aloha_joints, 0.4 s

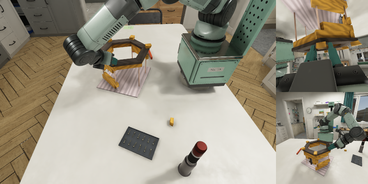R joints -37 62 -21 69 -16 88 -41, 485 76 212, -30 -70 -65, 92 -39 0, 33. Camera 395 648 584, -4 -70 -72, -100 7 -1
[-0.638, 1.077, -0.365, 1.203, -0.278, 1.538, -0.724, 0.35]

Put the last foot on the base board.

[-0.647, 1.040, -0.363, 1.173, -0.277, 1.584, -0.730, 0.35]
